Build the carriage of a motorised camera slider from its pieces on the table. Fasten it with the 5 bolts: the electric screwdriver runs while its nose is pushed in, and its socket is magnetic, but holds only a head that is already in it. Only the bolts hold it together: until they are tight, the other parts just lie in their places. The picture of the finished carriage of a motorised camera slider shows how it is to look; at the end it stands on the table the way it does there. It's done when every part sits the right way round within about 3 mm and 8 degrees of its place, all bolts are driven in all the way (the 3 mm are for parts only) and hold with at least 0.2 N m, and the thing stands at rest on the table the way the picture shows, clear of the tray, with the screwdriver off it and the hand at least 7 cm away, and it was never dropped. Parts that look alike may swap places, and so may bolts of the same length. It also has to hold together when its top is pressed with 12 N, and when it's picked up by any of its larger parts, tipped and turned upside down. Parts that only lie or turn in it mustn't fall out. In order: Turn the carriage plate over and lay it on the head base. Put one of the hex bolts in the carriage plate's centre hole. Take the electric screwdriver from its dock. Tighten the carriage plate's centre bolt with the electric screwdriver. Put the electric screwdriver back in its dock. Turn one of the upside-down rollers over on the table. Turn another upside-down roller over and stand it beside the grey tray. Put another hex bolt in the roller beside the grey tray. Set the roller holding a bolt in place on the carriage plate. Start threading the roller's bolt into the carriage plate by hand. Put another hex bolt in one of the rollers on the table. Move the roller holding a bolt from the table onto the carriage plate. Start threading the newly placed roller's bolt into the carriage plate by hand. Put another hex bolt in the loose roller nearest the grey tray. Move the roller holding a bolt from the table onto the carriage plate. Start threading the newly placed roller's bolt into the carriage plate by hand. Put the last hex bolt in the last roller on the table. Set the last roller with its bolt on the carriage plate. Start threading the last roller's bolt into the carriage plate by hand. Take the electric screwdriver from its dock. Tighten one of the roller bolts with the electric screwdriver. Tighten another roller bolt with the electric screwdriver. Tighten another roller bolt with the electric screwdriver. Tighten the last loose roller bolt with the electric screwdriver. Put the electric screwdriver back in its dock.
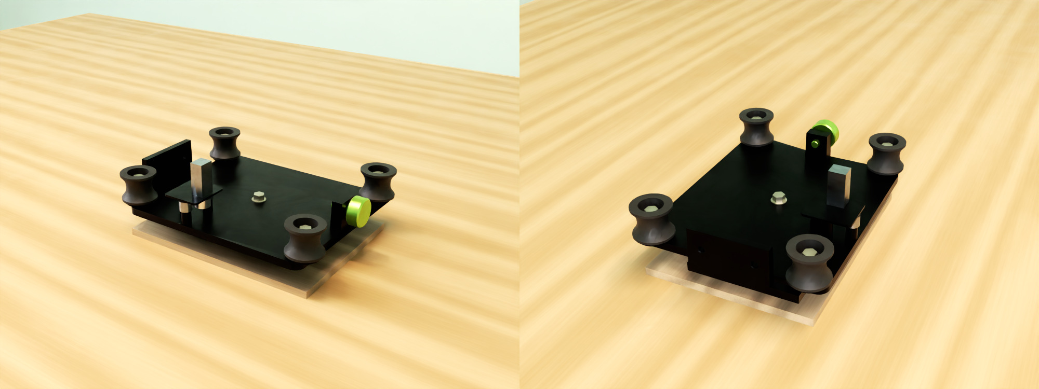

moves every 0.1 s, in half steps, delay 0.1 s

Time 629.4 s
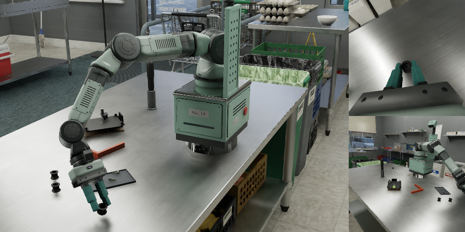C520 R446671528538582456424500435027e458570608

R509500526530500526500
R509500526528500525500
R509500526528500525500
R509500526530500524500
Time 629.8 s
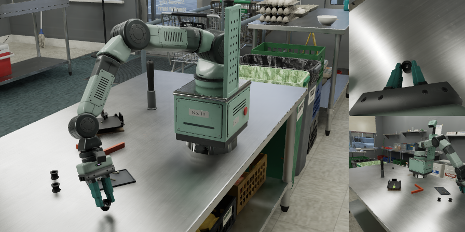C520 R448671533522594474424500435027e468559598

R507500525530500524500
R507502525528500525500
R509502526528500525500
R509500526528500525500
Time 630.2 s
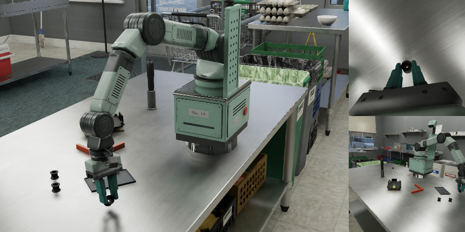C520 R449671539505600494424500435027e481554588

R507498525530500526500e566498455
R507500527530500524500
R508502528530500524500
R507504525528500525500
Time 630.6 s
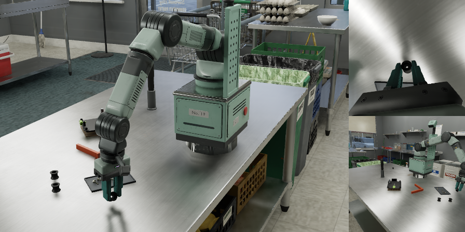C520 R451671544488598515424501435027e494554579

R506504521528500525500
R506506516529500523500
R505508510527500523500
R500510506523498521500
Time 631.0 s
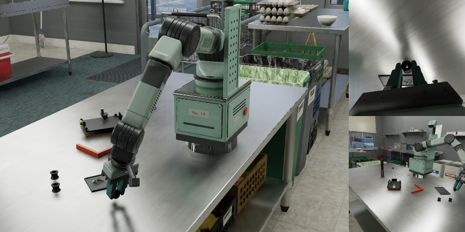C520 R452672548472590533424501435027e506561571

R499510504518500516500
R499508502515500513500
hold
hold
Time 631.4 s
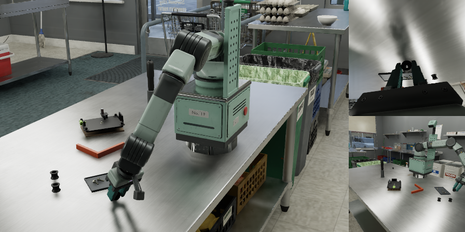C520 R452674549463582544424500435027e511569568

hold
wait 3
R500500500500500500515
R500500500500500500511
hold
